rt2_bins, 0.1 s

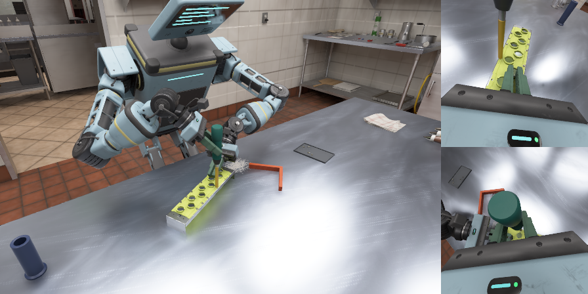R 576 -130 197, 46 55 -70, 77 -64 0, 29. L 520 -113 64, 45 -77 -45, -87 -50 0, 7. Base. Camera 1145 -542 601, -70 52 -49, 60 80 0

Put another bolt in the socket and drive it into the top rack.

0 128 128 127 128 128 128 255 128 128 128 128 128 128 235 128 128 128
